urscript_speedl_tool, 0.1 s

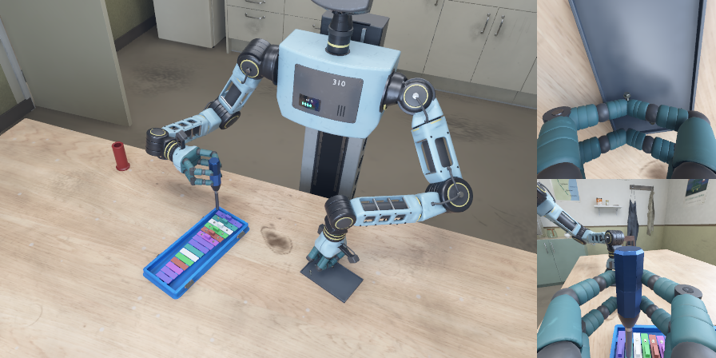R -129 785 893, 82 4 -57, -57 1 -82, 20, tips 19 -17 128, 19 19 131, -19 20 130, -19 -17 129. L 191 984 744, -4 100 6, -79 0 -61, 0, tips 19 5 107, 19 -4 108, -19 -6 108, -19 5 108. Base. Camera 987, 2 67 74, 100 -3 0

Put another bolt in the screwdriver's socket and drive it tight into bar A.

speedl(in_tool([0.000, 0.000, 0.000, 0.00, 0.00, 0.00]), a=5) # right
rq_move(242) # right
set_thumb([0.000, 0.000, 0.000]) # right
set_index([0.000, 0.000, 0.000]) # right
set_middle([0.000, 0.000, 0.000]) # right
set_ring([0.000, 0.000, 0.000]) # right
speedl(in_tool([-0.006, 0.000, -0.021, 0.00, 0.00, 0.00]), a=5) # left
rq_move(255) # left
set_thumb([0.000, 0.000, 0.000]) # left
set_index([0.000, 0.000, 0.000]) # left
set_middle([0.000, 0.000, 0.000]) # left
set_ring([0.000, 0.000, 0.000]) # left
set_base([0.000, 0.000, 0.00])
